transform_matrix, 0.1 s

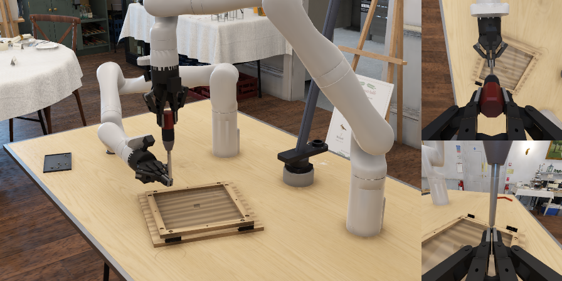R 460 -65 111, -8 99 -13, 99 9 7, 2. L 455 -45 308, 1 2 -100, -100 -4 -1, 32. Camera 1166 1222 821, -52 -77 -37, -83 56 -2
right matrix: -0.077 0.994 -0.077 0.460 0.125 0.086 0.988 -0.065 0.989 0.067 -0.131 0.111; gripper: 0.002
left matrix: 0.037 -0.999 0.009 0.455 -0.999 -0.037 0.017 -0.045 -0.016 -0.010 -1.000 0.308; gripper: 0.032

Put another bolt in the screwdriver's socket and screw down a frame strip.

right matrix: -0.016 0.996 -0.084 0.459 0.134 0.086 0.987 -0.065 0.991 0.005 -0.135 0.112; gripper: 0.000
left matrix: 0.037 -0.999 0.001 0.455 -0.999 -0.037 0.017 -0.045 -0.017 -0.002 -1.000 0.307; gripper: 0.022
